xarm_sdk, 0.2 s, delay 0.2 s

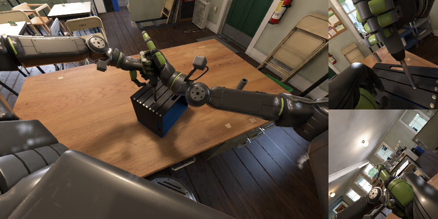R 373 236 401, -37 92 10, 92 35 17, 0, tips 64 95 80, 22 34 63, 6 32 58, -12 29 54, -28 42 70. L 447 232 240, 0 -34 -94, -53 80 -29, 2, tips 18 -34 106, 18 -59 108, 7 -43 74, -10 -40 66, -21 -39 59. Base. Camera 92 28 608, 56 20 -81, 35 -94 0
right.set_servo_cartesian([372.8, 236.5, 400.8, 59.0, -78.3, -127.8])
right.set_gripper_position(0)
right.move_thumb(64.3, 95.0, 80.0)
right.move_index(21.7, 33.5, 63.0)
right.move_middle(5.6, 31.6, 58.4)
right.move_ring(-11.5, 28.9, 53.9)
right.move_little(-28.1, 41.5, 70.2)
left.set_servo_cartesian([446.8, 231.7, 239.8, -163.0, -10.3, -149.6])
left.set_gripper_position(18)
left.move_thumb(17.7, -34.1, 106.3)
left.move_index(18.2, -59.3, 108.1)
left.move_middle(6.5, -43.0, 73.7)
left.move_ring(-9.8, -40.1, 66.1)
left.move_little(-21.3, -38.7, 59.4)
base.move(0.0, 0.0, 0.0)

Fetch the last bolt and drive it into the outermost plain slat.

right.set_servo_cartesian([373.0, 236.4, 399.9, 59.5, -78.4, -128.3])
right.move_thumb(63.9, 95.2, 80.0)
right.move_index(21.7, 35.7, 61.7)
right.move_middle(5.4, 35.3, 56.1)
right.move_ring(-12.0, 31.8, 49.9)
right.move_little(-28.2, 41.3, 68.2)
left.set_servo_cartesian([447.0, 231.8, 239.6, -163.0, -10.4, -149.6])
left.set_gripper_position(19)
left.move_thumb(17.7, -33.7, 106.5)
left.move_index(18.1, -59.9, 108.1)
left.move_middle(6.5, -43.1, 73.9)
left.move_ring(-9.8, -40.1, 66.2)
left.move_little(-21.1, -38.7, 59.4)
base.move(0.1, -0.1, 0.0)
